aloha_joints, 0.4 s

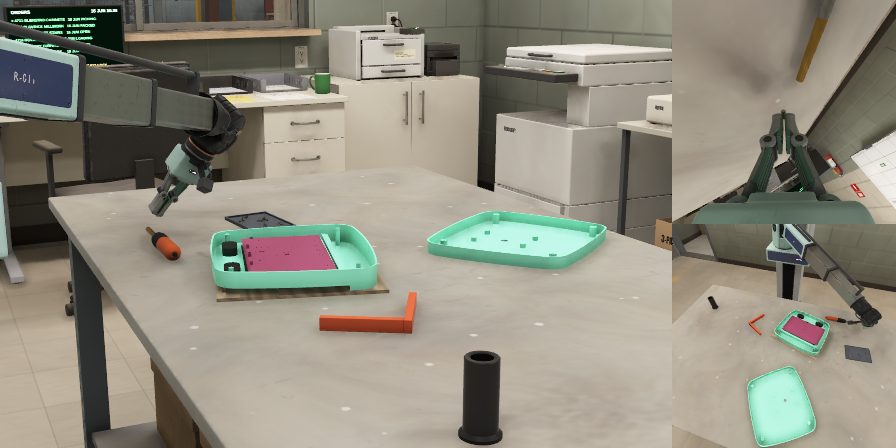R joints -46 78 202 202 36 -89 -58, 515 675 49, -53 31 -79, -85 -25 47, 2. Torso joints 675. Base. Camera 56 -1239 473, 40 89 -23, 91 -41 -1
[-0.806, 1.365, 0.202, 0.202, 0.626, -1.548, -1.006, 0.02, 0.675, 0.000, 0.000, 0.000]

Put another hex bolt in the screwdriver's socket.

[-0.802, 1.322, 0.189, 0.189, 0.710, -1.483, -0.892, 0.00, 0.675, 0.000, 0.000, 0.000]
